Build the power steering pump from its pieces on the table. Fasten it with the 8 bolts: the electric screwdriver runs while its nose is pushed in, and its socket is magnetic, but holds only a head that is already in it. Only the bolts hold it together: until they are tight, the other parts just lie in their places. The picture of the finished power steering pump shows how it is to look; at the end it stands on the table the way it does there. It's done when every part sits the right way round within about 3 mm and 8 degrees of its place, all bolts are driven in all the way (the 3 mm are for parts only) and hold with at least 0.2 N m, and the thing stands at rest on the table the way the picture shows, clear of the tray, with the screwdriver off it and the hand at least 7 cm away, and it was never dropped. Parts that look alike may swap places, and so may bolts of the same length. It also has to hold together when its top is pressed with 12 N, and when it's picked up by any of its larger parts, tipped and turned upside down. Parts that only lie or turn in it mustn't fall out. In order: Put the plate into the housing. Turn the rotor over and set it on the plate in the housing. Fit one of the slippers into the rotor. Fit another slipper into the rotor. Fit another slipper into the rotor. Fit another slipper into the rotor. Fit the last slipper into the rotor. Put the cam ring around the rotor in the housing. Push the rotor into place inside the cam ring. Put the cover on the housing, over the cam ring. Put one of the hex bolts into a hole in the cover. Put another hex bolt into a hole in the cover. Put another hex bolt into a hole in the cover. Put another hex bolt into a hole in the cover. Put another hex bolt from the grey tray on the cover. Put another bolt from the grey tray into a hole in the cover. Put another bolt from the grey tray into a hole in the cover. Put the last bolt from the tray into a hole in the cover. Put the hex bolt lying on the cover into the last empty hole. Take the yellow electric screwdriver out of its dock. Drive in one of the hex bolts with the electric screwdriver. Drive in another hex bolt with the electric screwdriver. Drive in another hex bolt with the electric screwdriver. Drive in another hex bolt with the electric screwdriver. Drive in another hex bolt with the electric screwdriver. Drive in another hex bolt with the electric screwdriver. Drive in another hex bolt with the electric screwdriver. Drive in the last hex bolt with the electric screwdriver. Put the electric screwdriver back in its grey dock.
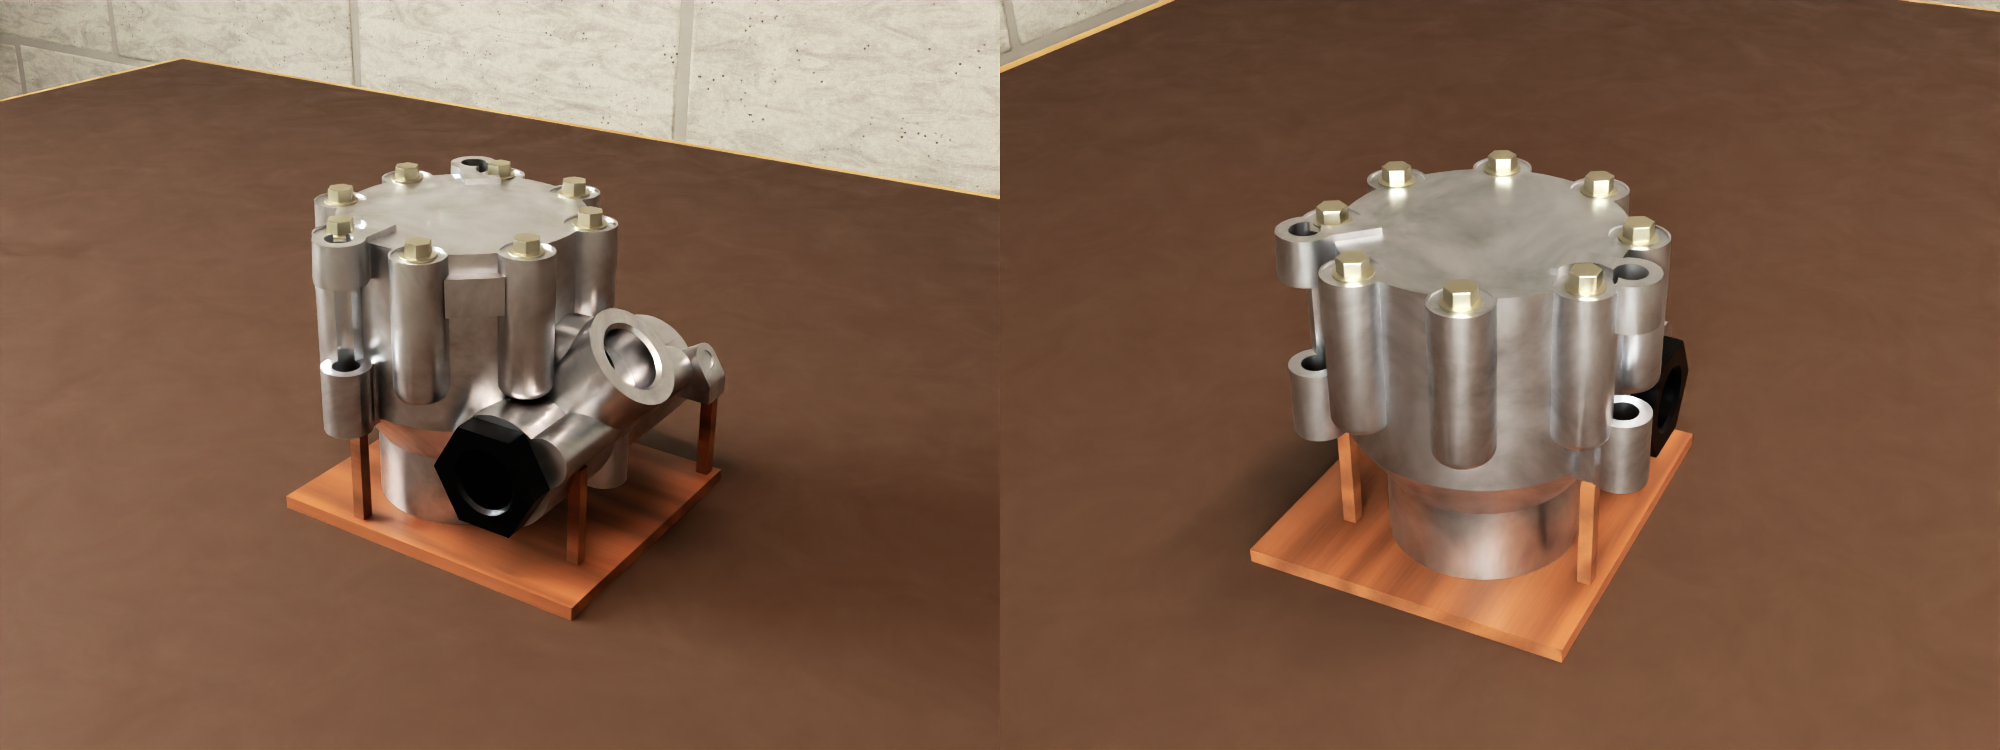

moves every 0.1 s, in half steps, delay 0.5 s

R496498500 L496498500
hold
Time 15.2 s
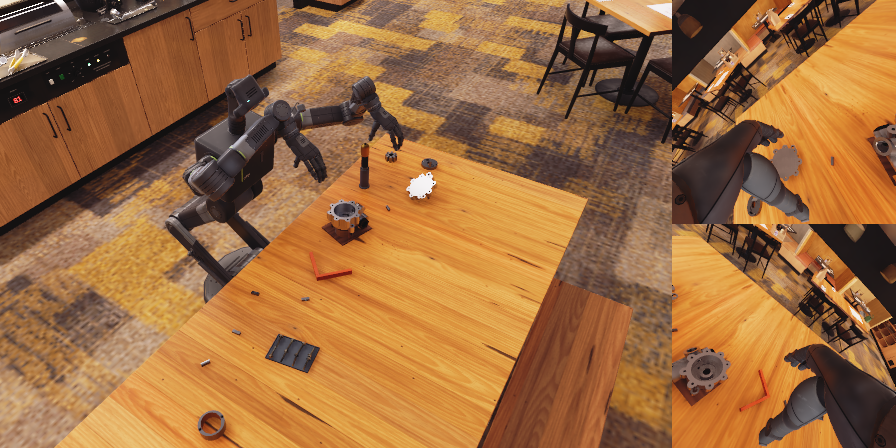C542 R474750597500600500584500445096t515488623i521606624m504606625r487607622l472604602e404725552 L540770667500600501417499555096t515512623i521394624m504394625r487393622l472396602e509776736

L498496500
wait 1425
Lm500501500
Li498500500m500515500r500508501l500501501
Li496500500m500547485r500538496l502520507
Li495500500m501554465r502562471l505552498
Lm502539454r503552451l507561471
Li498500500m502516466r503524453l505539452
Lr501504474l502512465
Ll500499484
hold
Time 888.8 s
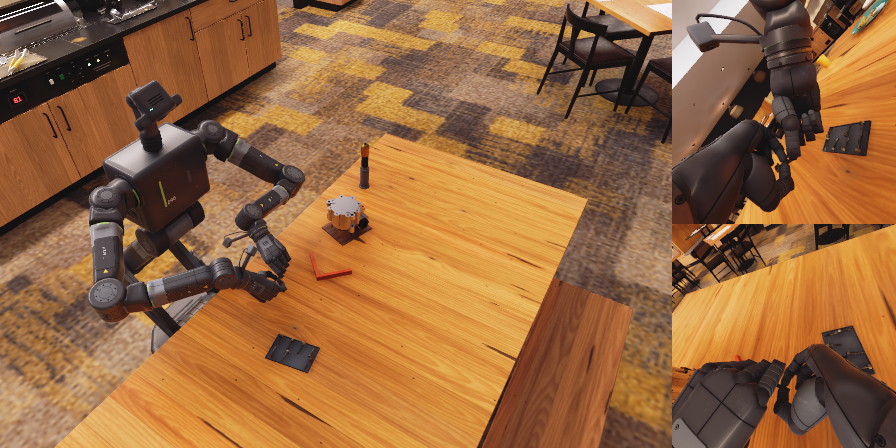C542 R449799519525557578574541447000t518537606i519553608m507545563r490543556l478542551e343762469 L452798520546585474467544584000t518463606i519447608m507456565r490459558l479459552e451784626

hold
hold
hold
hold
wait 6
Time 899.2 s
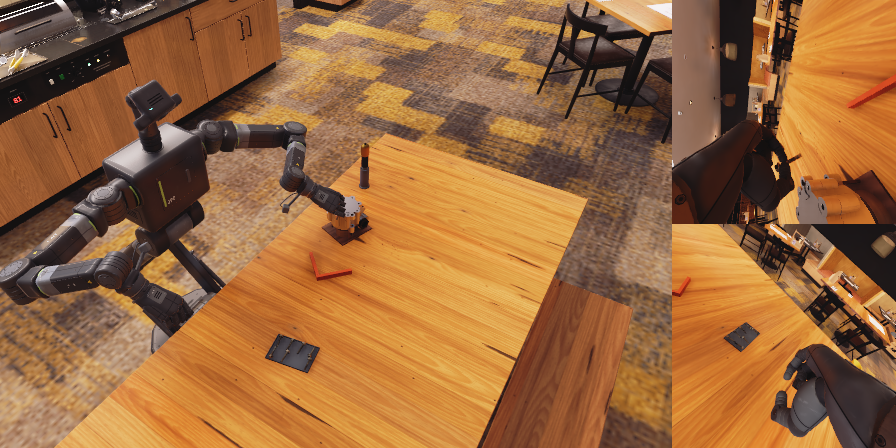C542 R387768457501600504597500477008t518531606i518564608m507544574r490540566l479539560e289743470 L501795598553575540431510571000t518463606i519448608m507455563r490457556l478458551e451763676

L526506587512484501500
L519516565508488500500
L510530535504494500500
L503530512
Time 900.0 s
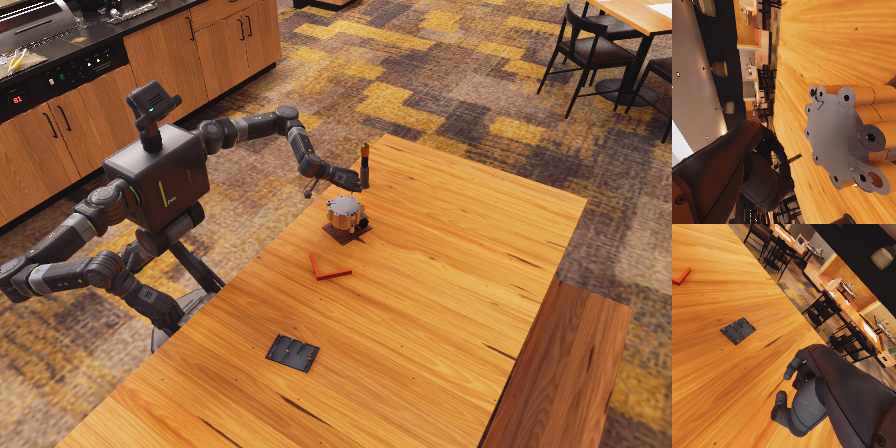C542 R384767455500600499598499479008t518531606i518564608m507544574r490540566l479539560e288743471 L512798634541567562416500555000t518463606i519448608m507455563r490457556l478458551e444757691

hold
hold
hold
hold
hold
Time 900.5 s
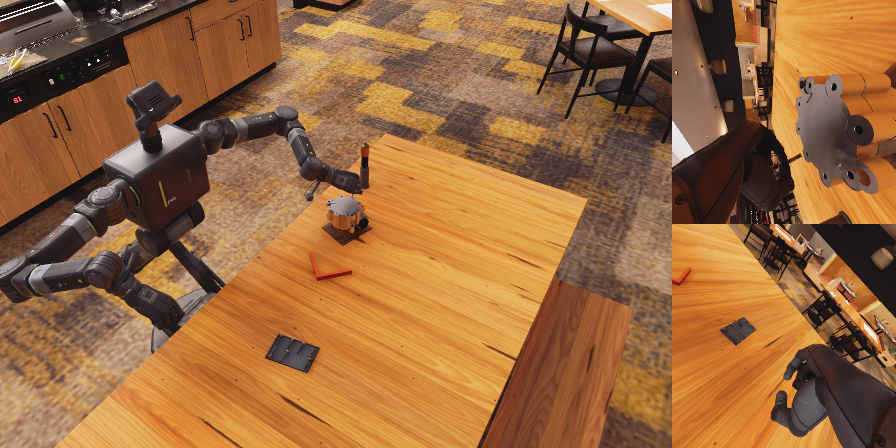C542 R384767454500600499598500479008t518531606i518564608m507544574r490540566l479539560e288743471 L513801635541566563416499555000t518463606i519448608m507455563r490457556l478458551e444758691

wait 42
L500500500502500500500
L498504498506498498500
L496506498510498498500
L498506500508498498500
L500506502
L500506502
L498506502
hold
L500502504
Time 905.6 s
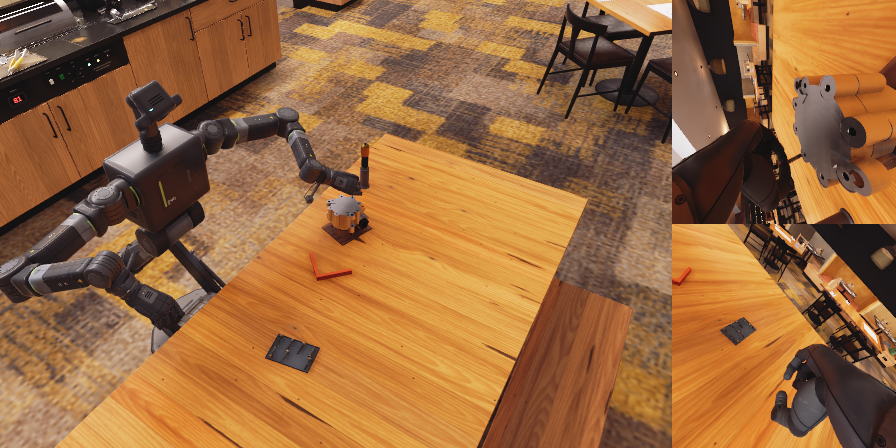C542 R384767454500600499598500479008t518531606i518564608m507544574r490540566l479539560e288743471 L512802634541563566416497554000t518463606i519448608m507455563r490457556l478458551e445759689

L502502504
L502502504
hold
Li500503498
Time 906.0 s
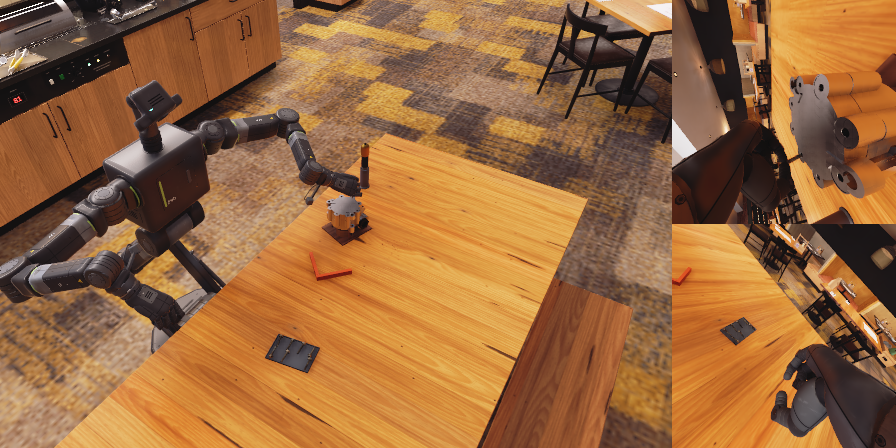C542 R384767454500600499598500479008t518531606i518564608m507544574r490540566l479539560e288743471 L512803635541563567416497554000t518463606i519448608m507455563r490457556l478458551e445760689

hold
hold
hold
hold
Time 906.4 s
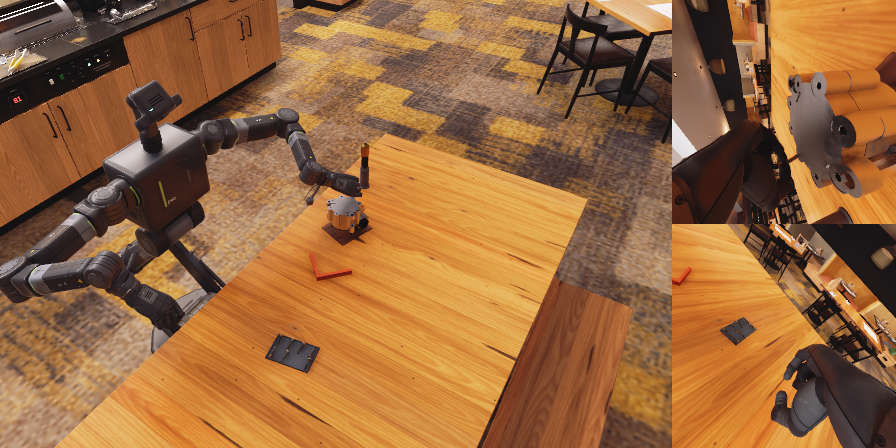C542 R384767454500600499598500479008t518531606i518564608m507544574r490540566l479539560e288743471 L512804635541563567416497554000t518463606i519448608m507455563r490457556l478458551e445760689

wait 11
L500498502502500498500
L500498498510502494500
L498500496519502489500
L496500494525500485500
L494500494527500481500
L492500492529500479500
L492502492531500479500e513516469
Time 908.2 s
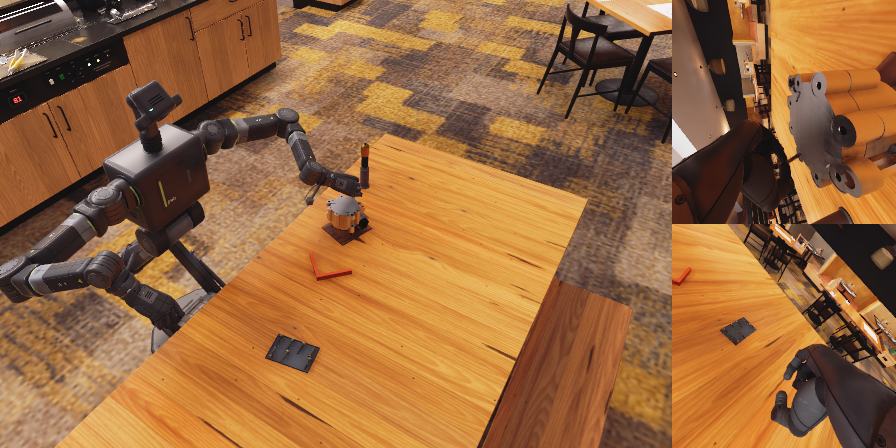C542 R384767454500600499598500479008t518531606i518564608m507544574r490540566l479539560e288743471 L512803635541562567416498554000t518463606i519447608m507455563r490457556l478458551e445760689

L492502492529500481500
L494502492525500483500
L496504494519500489500
L498506496512500493500
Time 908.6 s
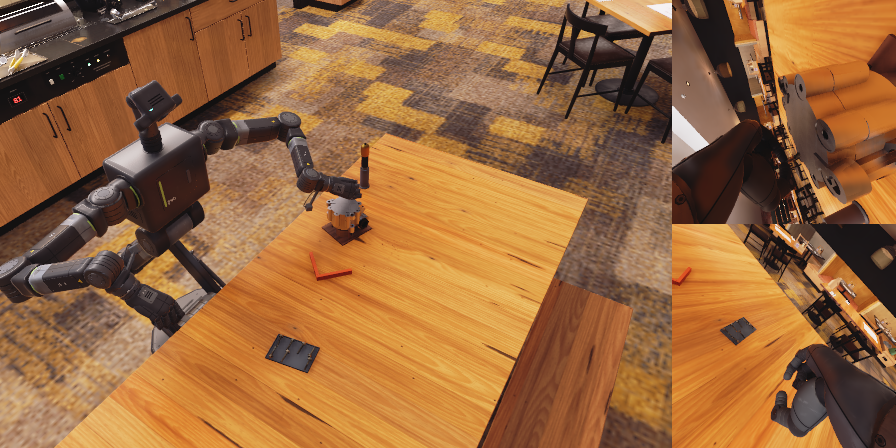C542 R384767454500600499598500479008t518531606i518564608m507544574r490540566l479539560e288743471 L512803634547545576416497554000t518463606i519447608m507455563r490457556l478458551e447764684

L498508498506500496500
L500508500
L500506502
L500504500
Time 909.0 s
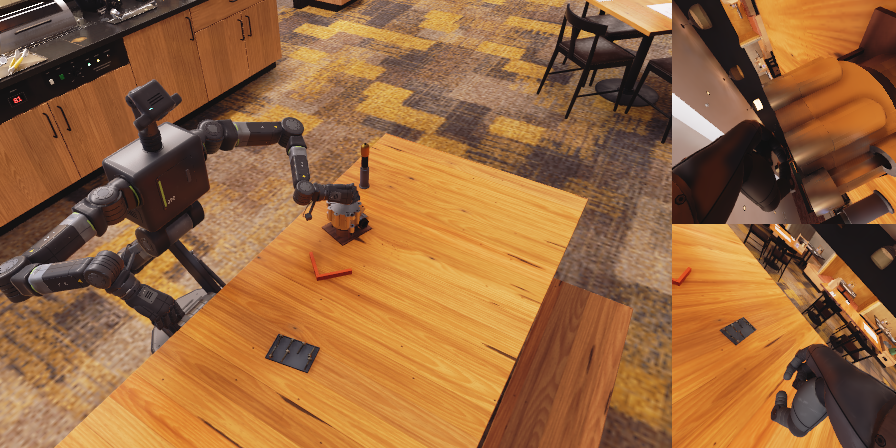C542 R384767454500600500598500479008t518531606i518564608m507544574r490540566l479539560e288742471 L511803633551525582416498554000t518463606i519447608m507455563r490457556l478458551e449767679

L500502500
Li501504498
hold
hold
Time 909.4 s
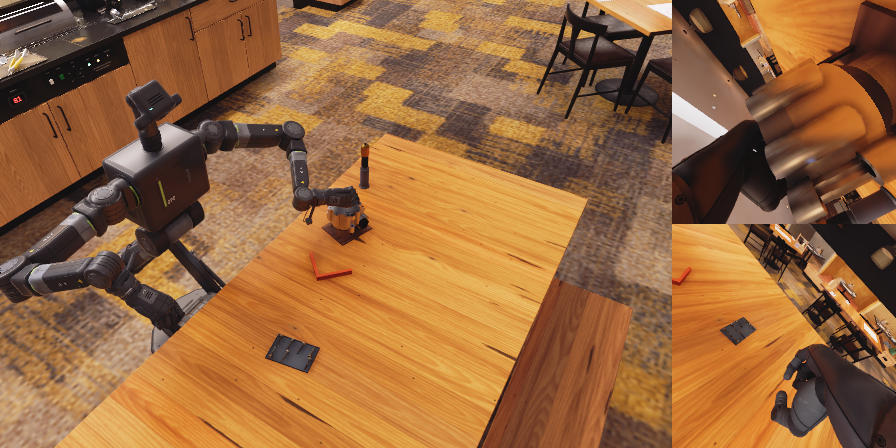C542 R384767454500600500598500479008t518531606i518564608m507544574r490540566l479539560e288742471 L511804632552520583415498553000t518463606i519447608m507455563r490457556l478458551e449768678

hold
hold
hold
hold
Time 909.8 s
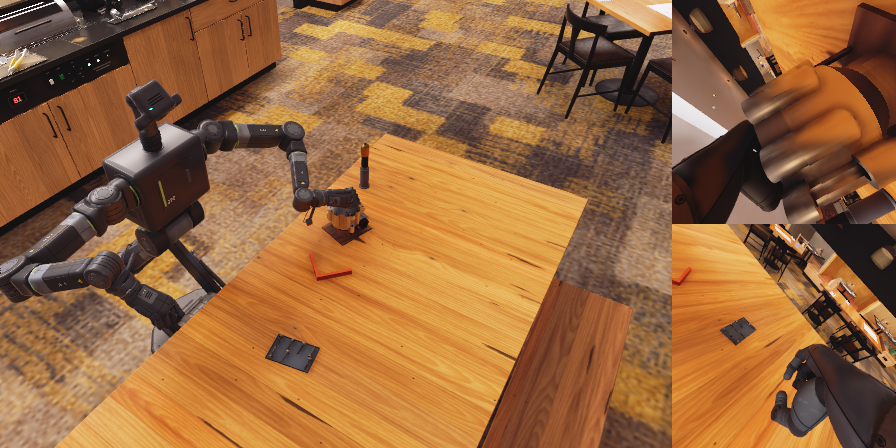C542 R384767454500600499598500479008t518531606i518564608m507544574r490540566l479539560e288742471 L511805632552520583415498553000t518463606i519447608m507455563r490457556l478458551e449768678

hold
hold
hold
hold
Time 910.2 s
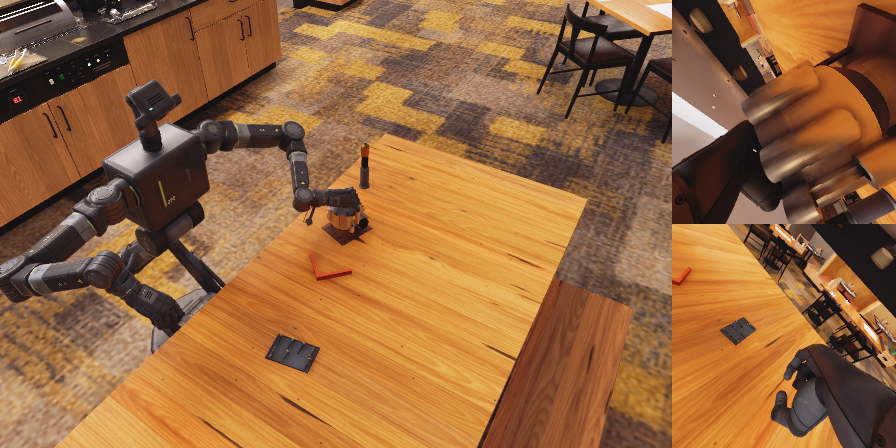C542 R384767454500600500598500479008t518531606i518564608m507544574r490540566l479539560e288742471 L511805632552520583415498553000t518463606i519447608m507455563r490457556l478458551e449768678

hold
hold
hold
hold
Lt500496498
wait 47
Lt500497498
hold
hold
hold
hold
hold
hold
hold
hold
hold
hold
hold
hold
hold
hold
hold
hold
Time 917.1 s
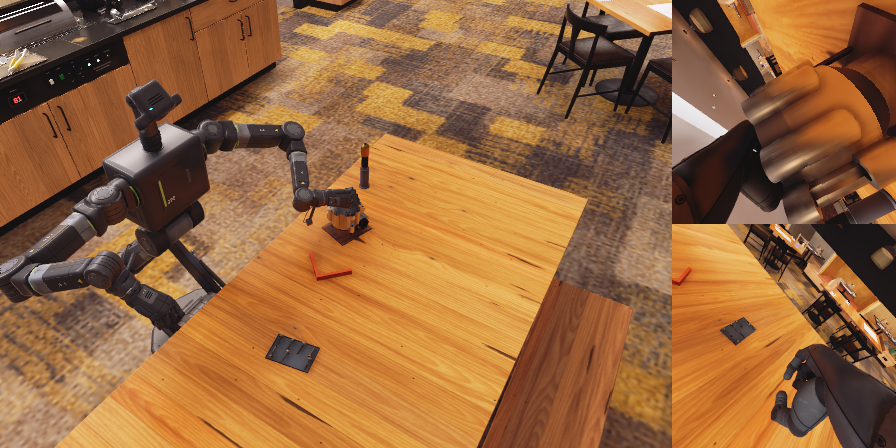C542 R384767454500600500598500479008t518531606i518564608m507544574r490540566l479539560e288742471 L511805632552520583415498553000t518463606i519448608m507455563r490457556l478458551e449768678

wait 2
Lt500498499i500503498
Lt500499500i500501500
Lt500501500i500499500
Lt500502500i500498500
Lt500502500i500497500
Lt500503500i500497500
Lt500507501i499492500m500501503r500502502l500501502
Lt500506501m500501507r500501504l501502503
Lt500502500m500502507r500503504l501502505
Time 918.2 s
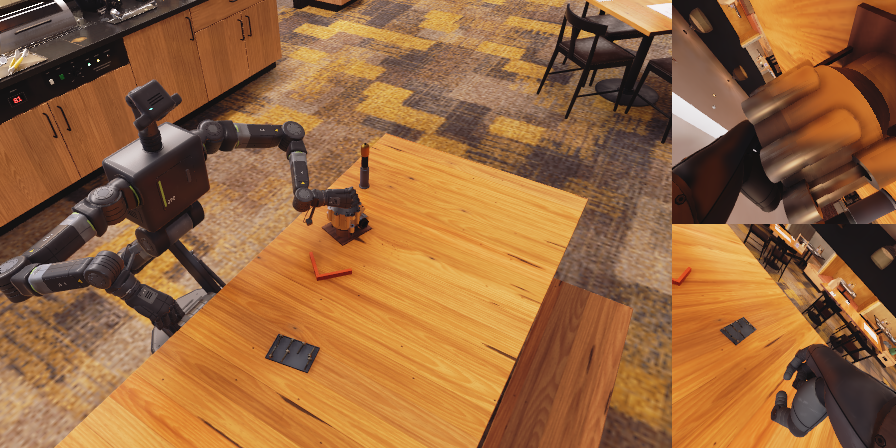C542 R384767454500600500598500479008t518531606i518564608m507544574r490540566l479539560e288742471 L511805632552520583415498553000t518464606i519447608m507455563r490457556l478458551e449768678

Lt500499500m500500506r500501505l500500504
Lm500500504l500500502
Lm500499503r500500504l500500502
Lr500500502
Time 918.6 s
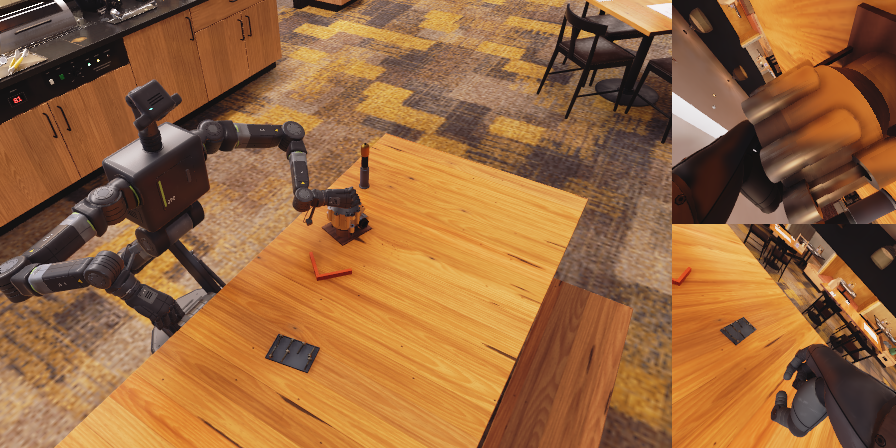C542 R384767454500600499598500479008t518531606i518564608m507544574r490540566l479539560e288742471 L511805632552520583415498553006t518469606i519440608m507456565r490458557l478459552e449768678

L498496498r500500502l500500502
L494490492r500500502
L491482488l501501502
L489474483
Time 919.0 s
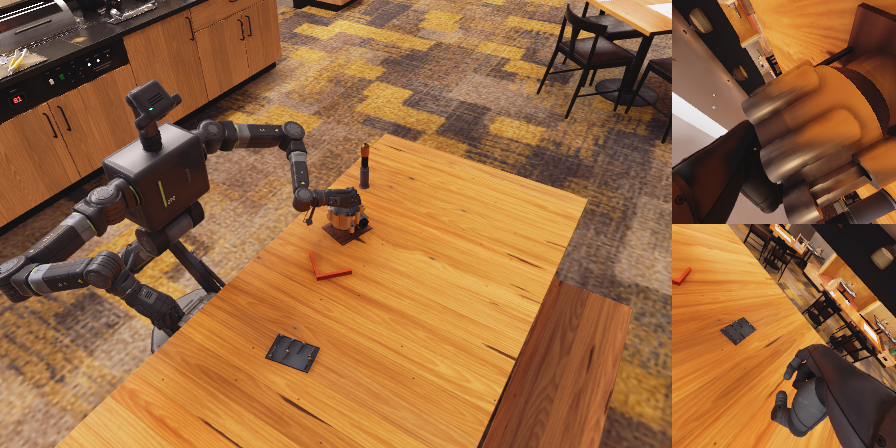C542 R384767454500600500598500479008t518531606i518564608m507544574r490540566l479539560e288742471 L511805632552520583415498553007t518469607i518438608m507457573r490459563l478460557e449768678

L487466483
L487464479498500502500i500501499
L490474465492500504500t500497499i500503499r500500499l500500499
L491486446482502507500t500495498i501505498m500500497r500500497l500500497
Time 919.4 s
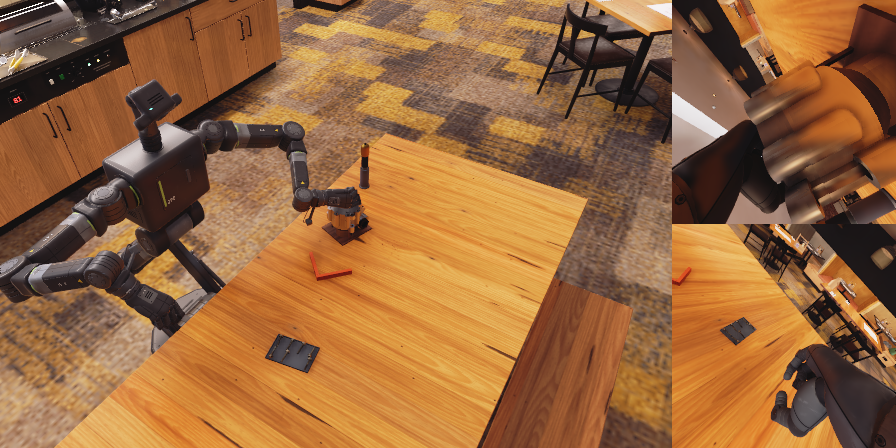C542 R384767454500600499598500479008t518531606i518564608m507544574r490540566l479539560e288742471 L510804631552520583416498553007t518469607i518438608m507456574r490460566l478460559e450768677

L490496423474502509500t500495498
L488496409469502513500t500501501i500499501m499500502r500500501l500500501e519512441
L485496399467502513500m499500502l500500502
L483492395465504512500i499497501m500500502
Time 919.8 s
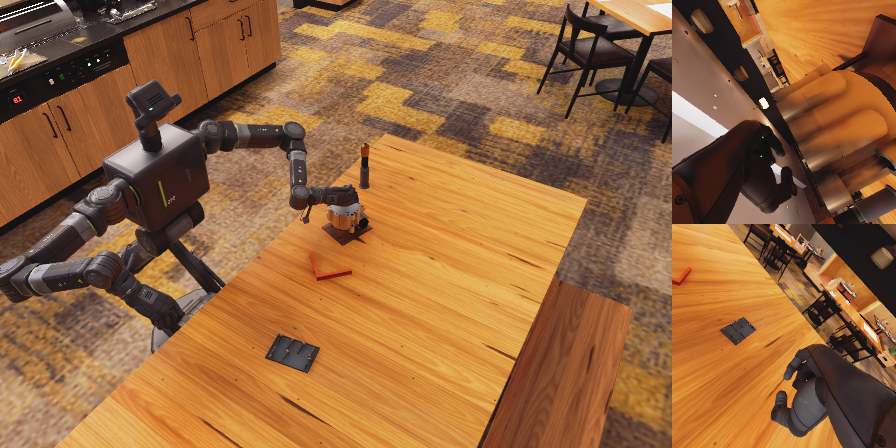C542 R384767454500600499598500479008t518531606i518564608m507544574r490540566l479539560e288742471 L508798627552521583416498554007t518469607i518438608m507456574r490460566l479461560e451767675

L479494395465502514500m500500501
L477492397465500514500e512512424
L471492397467500517500
L467492398467500515500
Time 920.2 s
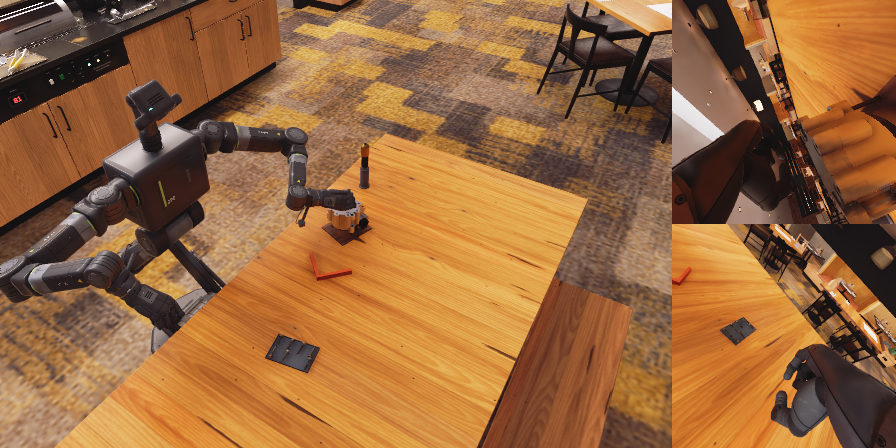C542 R384767454500600499598500479008t518531606i518564608m507544574r490540566l479539560e288742471 L506797611551539577416502555002t518466606i519441607m506456573r491460565l479461559e454770664

L467492400469500517500
L471494401467498517500
L470494403469498515500
L466496404469498515500e489506427
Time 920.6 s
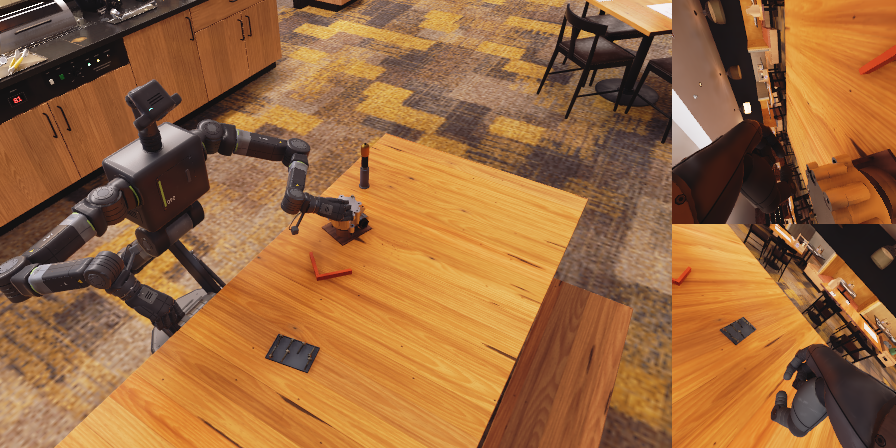C542 R384767454500600499598500479008t518531606i518564608m507544574r490540566l479539560e288743471 L501797590547560565416506554005t518467607i518439608m506456574r490460566l479461559e457773649

L462496406471496517500
L458494406471496517500
L454496410471494517500
L450498412471494519500
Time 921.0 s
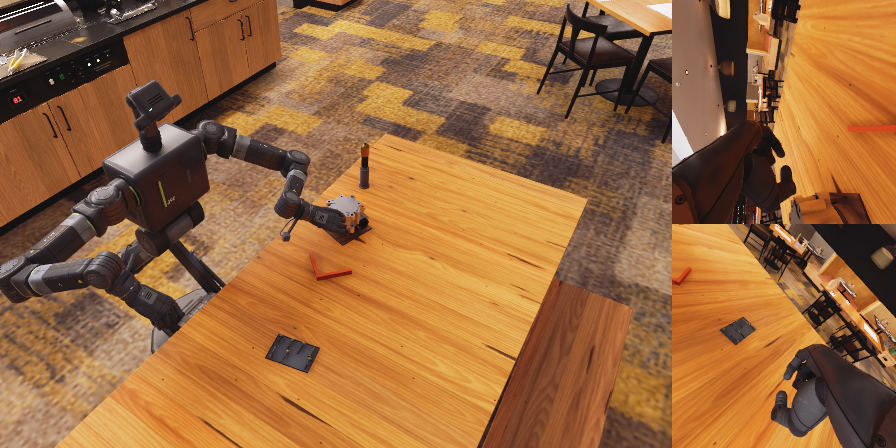C542 R384767454500600500598500479008t518531606i518564608m507544574r490540566l479539560e288742471 L495796569538577550415508552005t518467607i518439608m506456574r490460566l479461559e455776633

L448498414473494519500
L446498411473494519500e471500433
L446500409473494519500
L448506412475492519500
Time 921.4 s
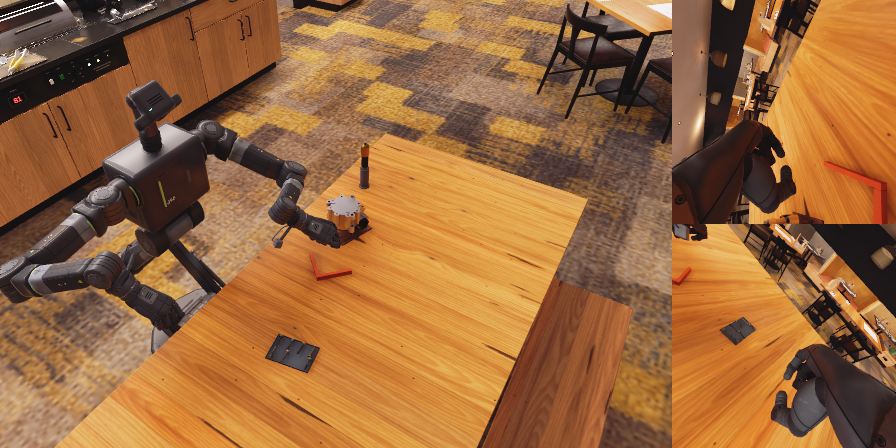C542 R385767454500600500598500479008t518531606i518564608m507544574r490540566l479539560e288742471 L487796549528589535413509548005t518467607i518439608m506456574r490460566l479461559e452777619

L450520416475492517500
L450536420477492517500e460512452
L451554430479494517500e474504467
L451564436481494517500e487492477
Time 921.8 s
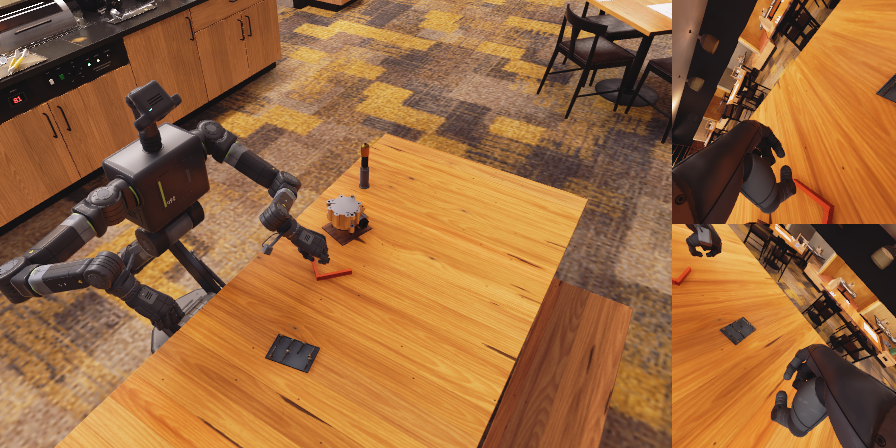C542 R384767454500600500598500479008t518531606i518564608m507544574r490540566l479539560e288742471 L476797530514597519410505542005t518467607i518439608m506456574r490460566l479461559e446778605

L453568440481492517500e491486480
L455568442481492517500e489484475
L455568442483492515500e485482471
L454570446485494513500e483484469
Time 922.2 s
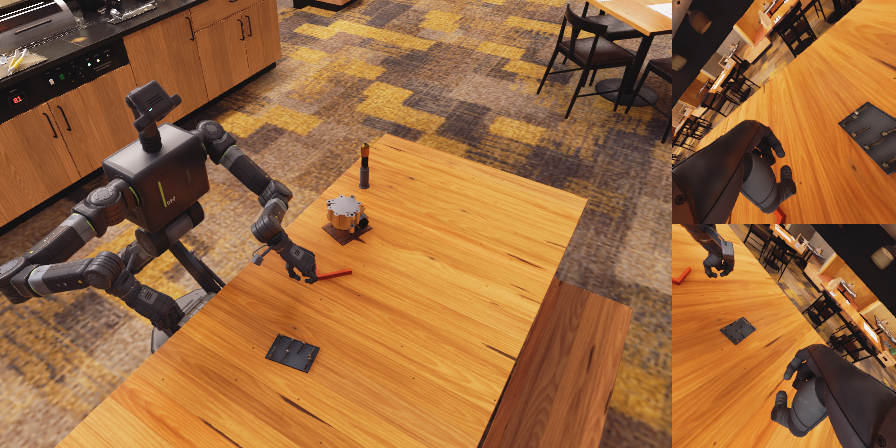C542 R384767454500600500598500479008t518531606i518564608m507544574r490540566l479539560e288743471 L466802513502600504407500537005t518467607i518439608m506456574r490460566l479461559e439779595

R498498502 L464572458487496511500e481488471
L473570471492498508500e481492477
L483560485e483494481
L488548493
